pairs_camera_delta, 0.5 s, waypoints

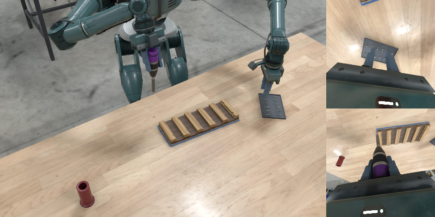R -31 -149 1112, 21 89 41, 83 -38 40, 36. L 415 -77 1304, -1 72 69, 1 -69 72, 30. Base. Camera 949, 1 -72 -70

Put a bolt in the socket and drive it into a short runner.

R: position x=-1 y=+0 z=-1 grip=-36 | L: position x=+0 y=+0 z=+0 | base forward=-9 left=+65 turn_left=-4.0
